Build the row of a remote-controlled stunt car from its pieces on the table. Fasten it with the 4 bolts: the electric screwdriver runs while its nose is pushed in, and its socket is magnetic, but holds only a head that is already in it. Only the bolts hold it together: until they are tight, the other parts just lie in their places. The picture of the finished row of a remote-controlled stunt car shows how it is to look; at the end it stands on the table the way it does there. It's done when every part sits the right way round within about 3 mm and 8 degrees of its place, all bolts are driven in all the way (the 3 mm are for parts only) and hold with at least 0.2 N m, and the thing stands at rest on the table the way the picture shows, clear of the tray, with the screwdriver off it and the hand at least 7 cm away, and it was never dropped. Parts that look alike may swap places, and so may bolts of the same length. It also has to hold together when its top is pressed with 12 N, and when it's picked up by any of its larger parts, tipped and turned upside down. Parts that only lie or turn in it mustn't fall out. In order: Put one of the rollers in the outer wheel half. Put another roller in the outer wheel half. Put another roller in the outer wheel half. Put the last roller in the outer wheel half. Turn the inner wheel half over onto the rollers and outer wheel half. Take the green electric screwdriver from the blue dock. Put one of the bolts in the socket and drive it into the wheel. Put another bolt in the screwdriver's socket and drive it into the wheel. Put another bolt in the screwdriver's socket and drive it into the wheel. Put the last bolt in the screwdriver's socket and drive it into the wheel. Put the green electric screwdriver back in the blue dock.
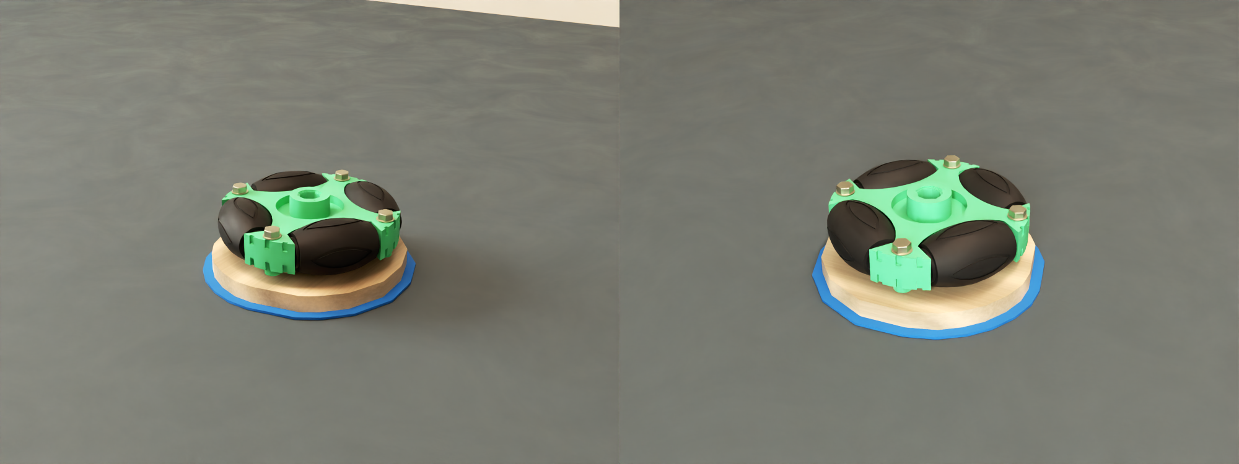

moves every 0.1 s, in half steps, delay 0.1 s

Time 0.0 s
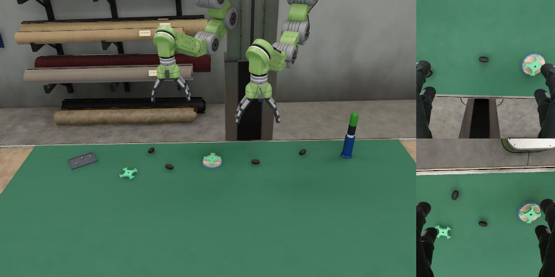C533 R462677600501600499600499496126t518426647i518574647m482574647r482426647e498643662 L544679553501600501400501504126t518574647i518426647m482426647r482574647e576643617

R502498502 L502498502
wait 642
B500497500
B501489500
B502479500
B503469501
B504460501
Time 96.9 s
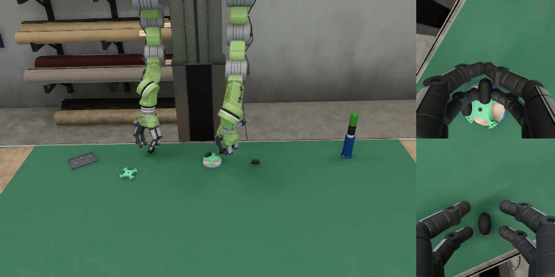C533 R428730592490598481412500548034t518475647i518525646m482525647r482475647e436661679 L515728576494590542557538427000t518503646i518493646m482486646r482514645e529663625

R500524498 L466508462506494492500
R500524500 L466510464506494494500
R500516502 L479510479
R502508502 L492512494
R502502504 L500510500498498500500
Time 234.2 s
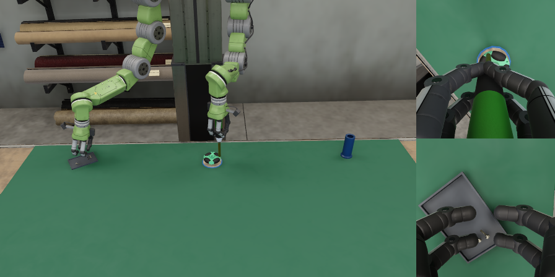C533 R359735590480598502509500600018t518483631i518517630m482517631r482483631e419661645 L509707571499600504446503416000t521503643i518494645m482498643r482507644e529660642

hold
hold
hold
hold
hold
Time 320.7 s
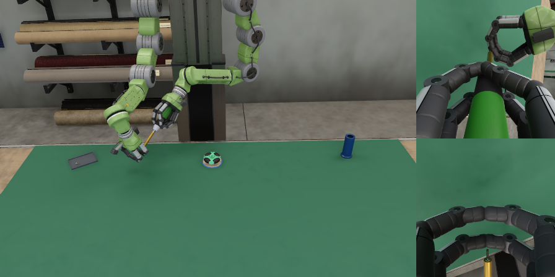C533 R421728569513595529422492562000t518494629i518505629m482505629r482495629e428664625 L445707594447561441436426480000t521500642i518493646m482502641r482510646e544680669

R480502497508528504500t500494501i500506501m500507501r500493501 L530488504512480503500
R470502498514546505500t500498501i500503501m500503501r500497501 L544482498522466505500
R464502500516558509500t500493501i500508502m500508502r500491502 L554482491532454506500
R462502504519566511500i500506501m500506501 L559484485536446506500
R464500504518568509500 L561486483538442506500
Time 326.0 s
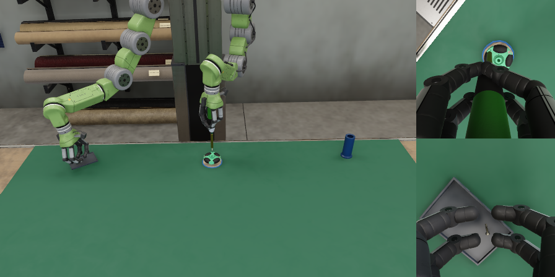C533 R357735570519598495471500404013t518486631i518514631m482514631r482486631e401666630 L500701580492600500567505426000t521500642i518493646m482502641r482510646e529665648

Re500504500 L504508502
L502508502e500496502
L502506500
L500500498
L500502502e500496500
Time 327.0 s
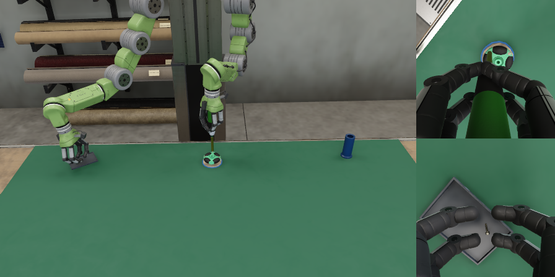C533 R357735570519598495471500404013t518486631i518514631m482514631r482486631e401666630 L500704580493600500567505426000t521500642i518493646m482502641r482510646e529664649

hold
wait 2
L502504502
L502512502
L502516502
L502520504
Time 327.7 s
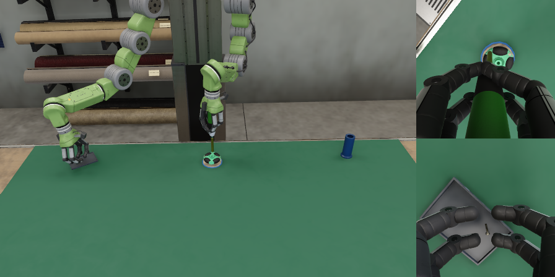C533 R357735570519598495471500404013t518486631i518514631m482514631r482486631e401666630 L500705580493600500567505426000t521500642i518493646m482502641r482510646e529665649

hold
hold
hold
hold
hold
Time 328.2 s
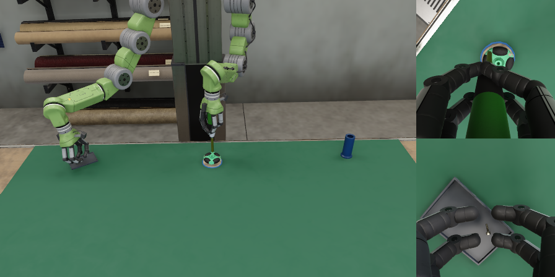C533 R357735570519598495471500404013t518486631i518514631m482514631r482486631e401666630 L500707580493600500567505426000t521500642i518492646m482502641r482510646e529665649

hold
hold
hold
Le500514500
hold
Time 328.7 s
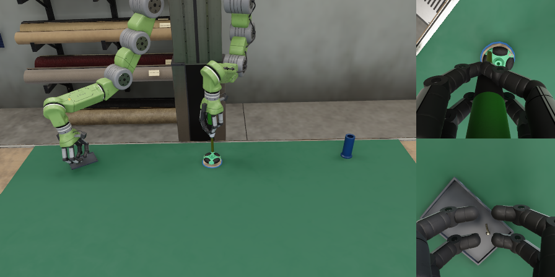C533 R357735570519598495471500404013t518486631i518514631m482514631r482486631e401666630 L500707580493600500567505426000t521500642i518492646m482502641r482510646e529666649

hold
hold
L502510504
hold
L504510504
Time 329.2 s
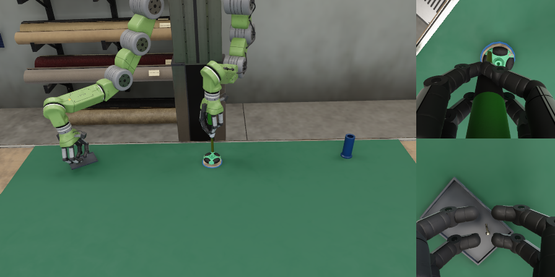C533 R357735570519598495471500404013t518486631i518514631m482514631r482486631e401667630 L500707580493600500567505426000t521500642i518492646m482502641r482510646e529667649

hold
hold
L502512504
hold
hold
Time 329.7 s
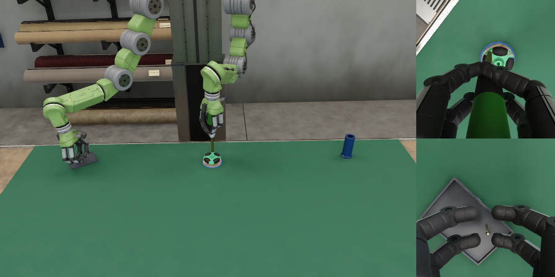C533 R357735570519598495471500404013t518486631i518514631m482514631r482486631e401667630 L500707579492600500567505426000t521500642i518492646m482502641r482510646e529667649

R502504500
R506512500
R508518498498498500500
R506522498
R504518498
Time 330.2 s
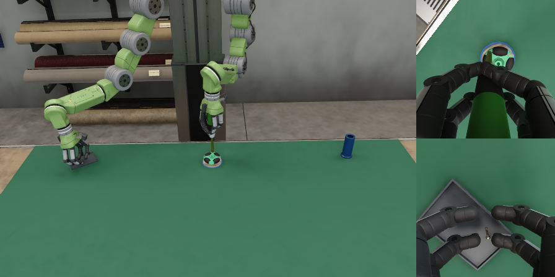C533 R358737570519598494472500404013t518486631i518514631m482514631r482486631e401667630 L500707579493600500567505426000t521500642i518492646m482502641r482510646e529667649

R502510500
R502504502
hold
hold
L504510504
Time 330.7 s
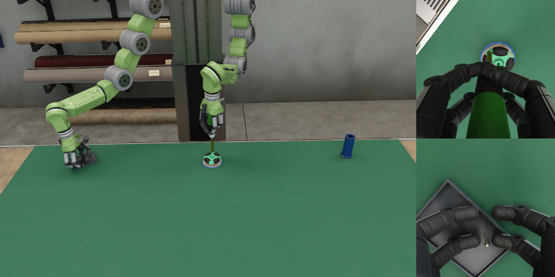C533 R358740569519598494472500404013t518486631i518514631m482514631r482486631e401667630 L500707579493600500567505426000t521500642i518492646m482502641r482510646e529667649

Rr500499500
L502510504
R500502500
R500504500 L502512504
R502506502
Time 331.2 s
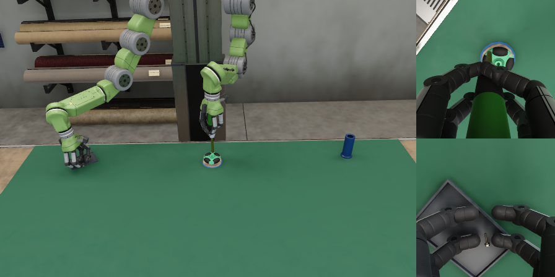C533 R358740569519598494472499404013t518485631i518514631m482514630r482486630e401667630 L500708579493600500567505426000t521500642i518492646m482502641r482510646e529667649

R504508502t500503500i500498500m500499501r500502501
Rt500502499i500497499m500498499r500502499
Rt500504498i500494497m500495498r500505498
Rt500505497i500492496m500492497r500508497
Rt500503499i500496498m500496499r500504499
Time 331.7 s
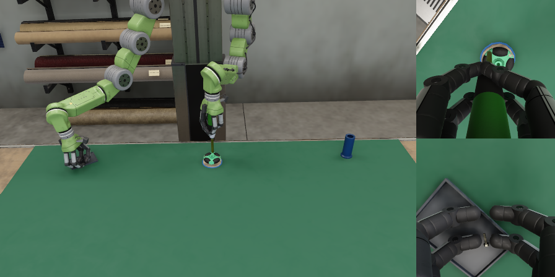C533 R358741569518598494472499404008t518488630i518511630m482511629r482488629e401667629 L500708579492600500567505426000t521500642i518492646m482502641r482510646e529667649

Rt500503499i500496499m500495499r500504499
R504506506t500503500i500496499m500495499r500503499 Lr500453463
Rt500503499r500504499 Li500547461
Rt500501500i500499500m500497500r500502500 L502510504m500533472
Rt500502499i500497499m500495498r500504499
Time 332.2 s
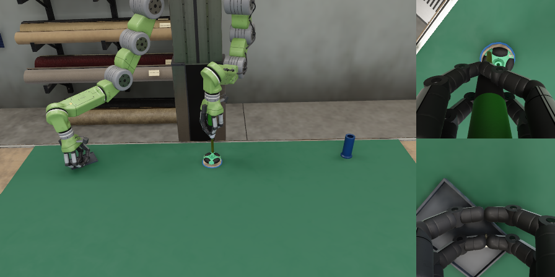C533 R358741569518598493472498404000t518493629i518506627m482508628r482493628e401667629 L500708579493600500567505426000t521499642i518492647m482502641r482510646e529667649

Rm500494498
Rt500503499i500496499m500493498r500505498
hold
Rt500503499
Ri500496498m500493497
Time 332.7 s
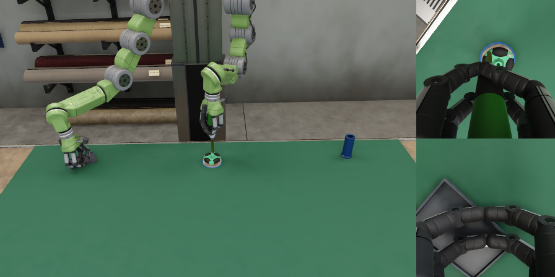C533 R358741569518598493472498404000t518493629i518505628m482508629r482493629e401667629 L500708579492600500567505426000t521499641i518492647m482502641r482510646e529667649

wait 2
Rt500503498i500495497r500506497
R504504506t500505497i500492496m500490495r500509495
R504496506t500506497i500492496
R504486506i500492495m500489494
R504474502
R504472500
R504478502
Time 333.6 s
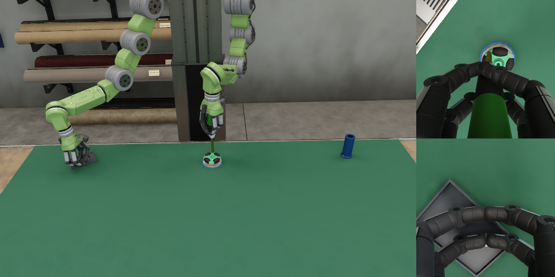C533 R358738569519598494472499404000t518494629i518505628m482507630r482493629e401667630 L500708579493600500567505426000t521499641i518492647m482502641r482510646e529667649

R502488502
hold
hold
hold
hold
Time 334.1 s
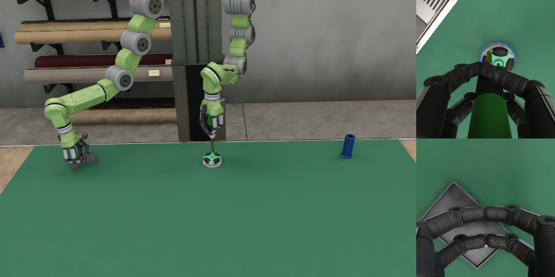C533 R358735569519598494472500404000t518494629i518505628m482507630r482493629e401667630 L500708579493600500567505426000t521499641i518492647m482502641r482510646e529667649

hold
hold
hold
hold
hold
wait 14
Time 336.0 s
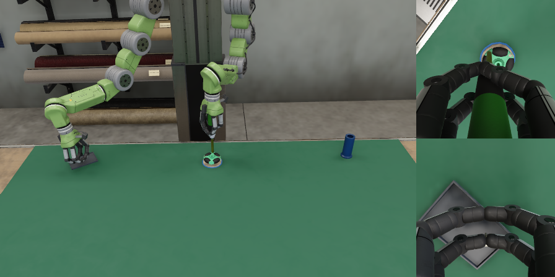C533 R358735569519598494472500404000t518494629i518505628m482507630r482493629e401667630 L500708579493600500567505426000t521499641i518492647m482502641r482510646e529667649

hold
hold
hold
hold
hold
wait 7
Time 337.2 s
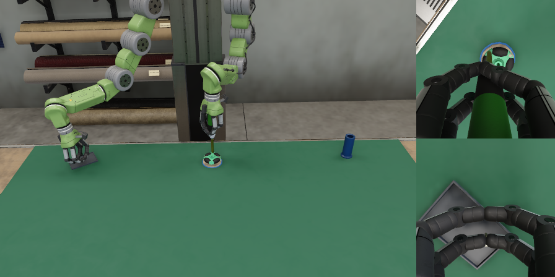C533 R358736569519598494472500404000t518494629i518505628m482507630r482493629e401667630 L500708579493600500567505426000t521499641i518492647m482502641r482510646e529667649

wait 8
L502508504
L502504504
L504500502500500502500
L506498502500500504500
L512496499502500510500
L522498497505500518500
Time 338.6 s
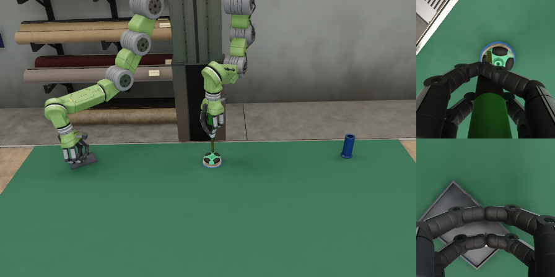C533 R358736569519598494472500404000t518494629i518505628m482507630r482493629e401667630 L500707579491600500567506426000t521499642i518492647m482502641r482510646e529667649

L528500495507500524500
L530502493507500526500
L530504493507500526500
L530506495507500526500
R502498502 L528506495505500524500
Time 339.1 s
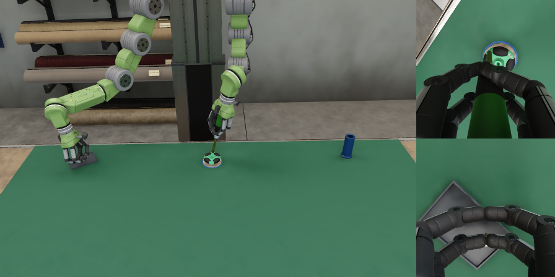C533 R358735569519598494472500404000t518494629i518505628m482507630r482493629e401667630 L506707577469595507563526427000t521499642i518492647m482502641r482510646e533668647

L526504495505500522500
L522496495505500516500
L516478497502500508500
L512466499
L508468502
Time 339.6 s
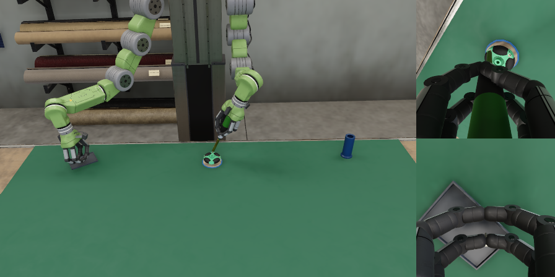C533 R358736569519598494472500404000t518494629i518505628m482507630r482493629e402668630 L511705576456589511559537428000t521499642i518492647m482502641r482510646e535667644

L504476502500500500500
L502486500
hold
hold
hold
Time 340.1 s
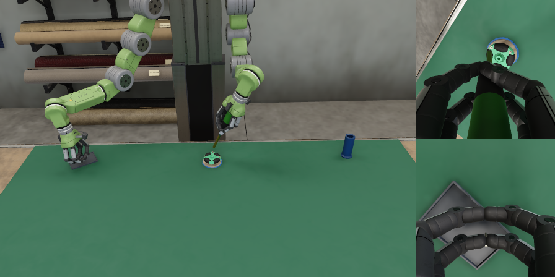C533 R358736569519598494472500404000t518494629i518505628m482507630r482493629e402667630 L512702576456589511559538428000t521499642i518492647m482502641r482510646e536664643

hold
hold
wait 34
R504496502 L500496500
R508488500500498502500 L490494495
R518482493498492506500 L475490483502498498500
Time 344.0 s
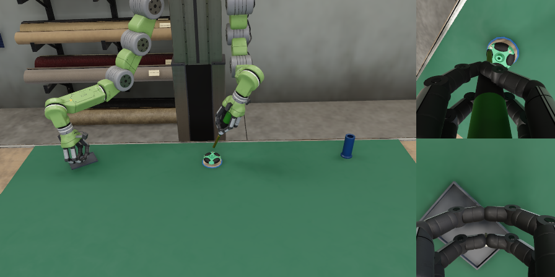C533 R359735569519598494472500404000t518494629i518505628m482507630r482493629e402668630 L511701575456589511559538428000t521499642i518492647m482502641r482510646e536664643

R541478482497482514500 L456482466504498494500
R565478475497472522500 L441476451504496492500
R580476466495464528500 L429472445504496492500
R590478463496460532500 L425470444503496490500
R594480465494460534500 L423470446503496490500
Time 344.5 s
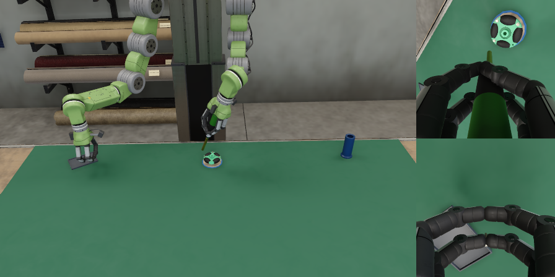C533 R374729562502600493496493400000t518494629i518505628m482507629r482493629e413673633 L496697564462591514563537431000t521499642i518492647m482502641r482510646e531661631

R596478467494460536500e565512527 L423468450503496490500
R599478469494460540500 L423466452503496490500
R601478475490458543500 L422460454503494490500
R602480489486456543500 L418460458503494488500
R598480501482454541500 L416456466505494486500
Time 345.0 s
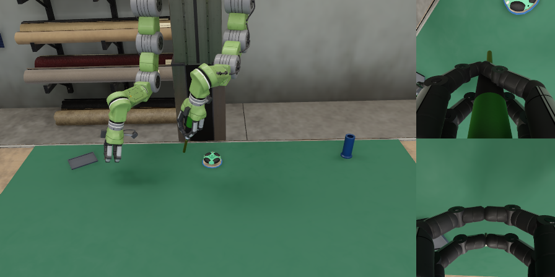C533 R400723553470593481536493407000t518494629i518505628m482507629r482493629e430677641 L475689550471594518569533436000t521499642i518492647m482502641r482510646e518650612

R595480515476452539500 L415452478505494486500
R589482526474450535500 L416448494507494484500
R588482532470450534500 L418444510507492482500
R588484532470450534500 L425444524507492482500
R590486532470452536500 L439456531505494484500e450434495
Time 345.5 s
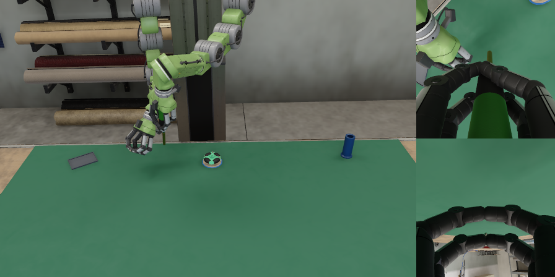C533 R426717558457571445575495434000t518494629i518505628m482507629r482493629e436681666 L453677548485596524577526442000t521499642i518492647m482502641r482510646e501631599

R589484528470452536500 L456472532505496488500
R581482522474458531500 L477490523504496494500
R567482517479468525500 L493500512502498498500
R542482508487480517500 L500502504
R518486501492490508500
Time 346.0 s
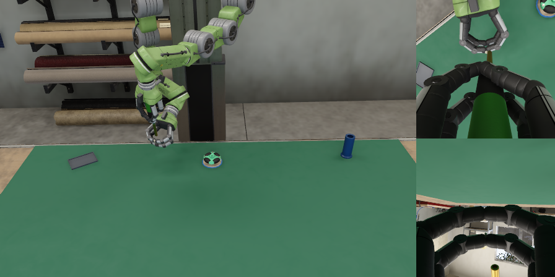C533 R447712564465545418593507465000t518494629i518505628m482507629r482493629e426679681 L445673553492596527581522445000t521499642i518492647m482502641r482510646e492621600

R506492500
L502496504
hold
hold
hold
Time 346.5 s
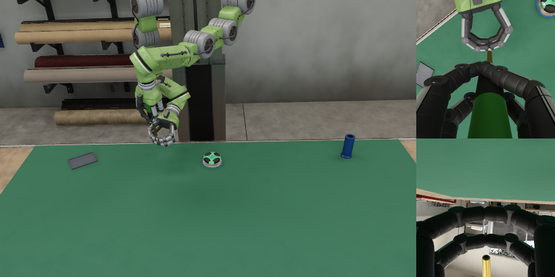C533 R448711564466542416594509467000t518494629i518505628m482507629r482493629e425679681 L445673553492596527581522445000t521499642i518492647m482502641r482510646e492622600

hold
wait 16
R502496504 L502496502500492496500
R504494504 L502498502500480492500e498496500
R504492504 L502498502500478494500
R504490504
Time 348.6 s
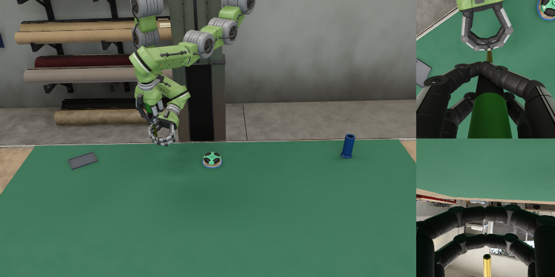C533 R449710564466542416594509467000t518494629i518505628m482507629r482493629e425679681 L445673553493596527585520451000t521499642i518492647m482502641r482510646e491621600

hold
R502496504
hold
hold
L502496504
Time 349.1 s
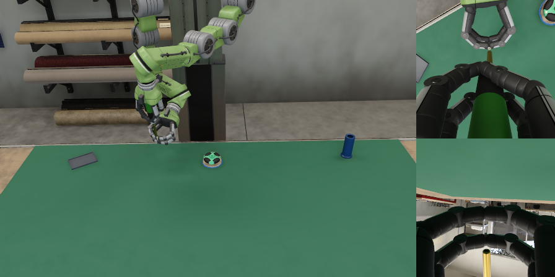C533 R449709564466542416594509467000t518494629i518505628m482507629r482493629e425679682 L445673553492596526587519455000t521499642i518492647m482502641r482510646e492622600

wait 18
R502494498
R502490496
R500488494
R500488496
R502490498
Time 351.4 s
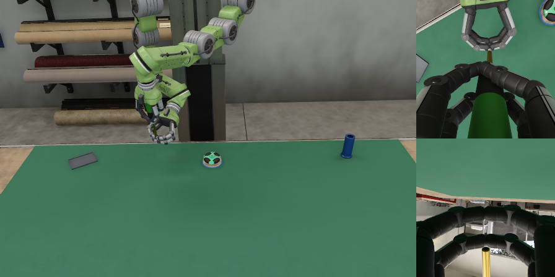C533 R449708563466542416594509467000t518494629i518505628m482507629r482493629e426679681 L445673553492596526587519455000t521499642i518492647m482502641r482510646e492622600

R502492500
R502494500
R502496500
hold
R502498500
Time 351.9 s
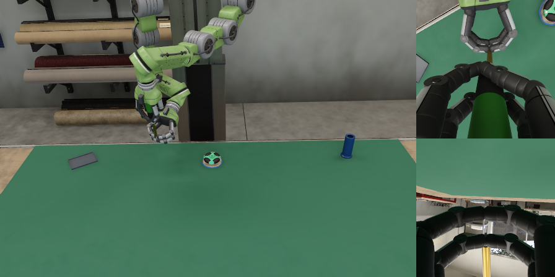C533 R449706562466542416594509467000t518494629i518505628m482507629r482493629e426679681 L445673553492596526587519455000t521499642i518492647m482502641r482510646e492622600

hold
hold
R502496502502500500500
hold
R502496502502500500500
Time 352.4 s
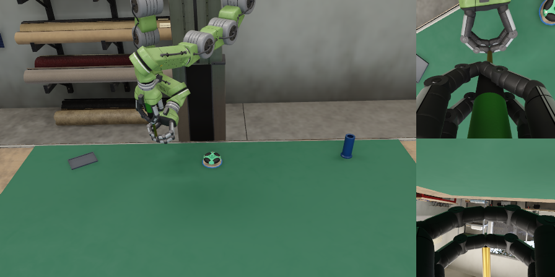C533 R449706562466543416594509467000t518494629i518505628m482507629r482493629e426679680 L445673553493596526587519455000t521499642i518492647m482502641r482510646e492622600

R502498504504500500500
R502498504504500500500
R502498504
hold
hold
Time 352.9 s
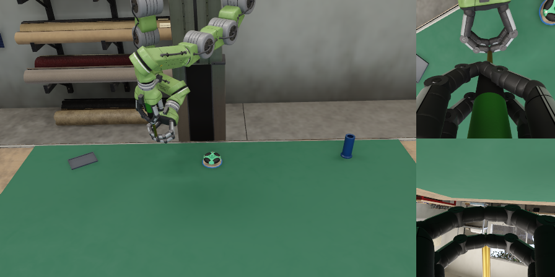C533 R449706562467545417594509467000t518494629i518505628m482507629r482493629e426679680 L445673553492596526587519455000t521499642i518492647m482502641r482510646e492622600

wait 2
R502502502
R502506502
R502510506
R502514506
R500516506502500500500r500510494
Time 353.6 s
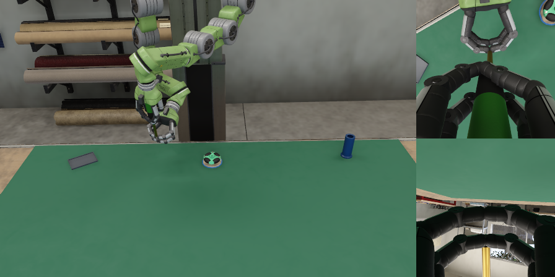C533 R449707562467545417594509467000t518494629i518505628m482507629r482493629e426679680 L445673553493596526587519455000t521500642i518492647m482502641r482510646e492622600

R500512506
Rt500506496i500491495m500491495r500509495
R502500504t500507496
hold
Ri500490495
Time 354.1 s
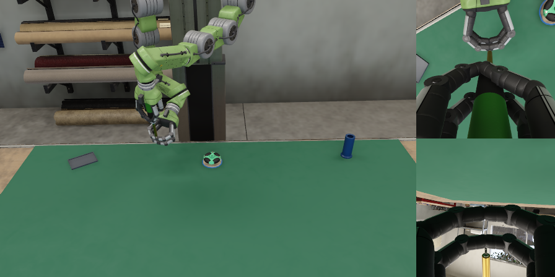C533 R449710563467546418594509467000t518494629i518505629m482504629r482495629e426679681 L444673553492596526587519455000t521500642i518492647m482502641r482510646e492622600

Rr500510494
Ri500490494m500490494
Rt500507496
Ri500490494
Rr500510494
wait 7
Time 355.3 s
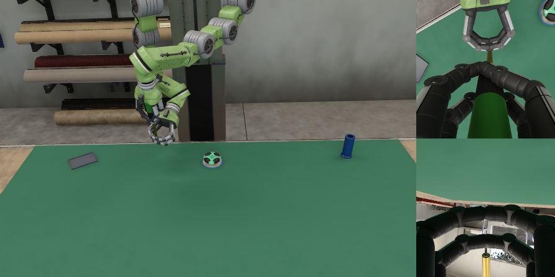C533 R449710563467546418594509467000t518494629i518505629m482504629r482495629e426679681 L445673553492596526587519455000t521500642i518492647m482502641r482510646e492622600

hold
hold
hold
hold
hold
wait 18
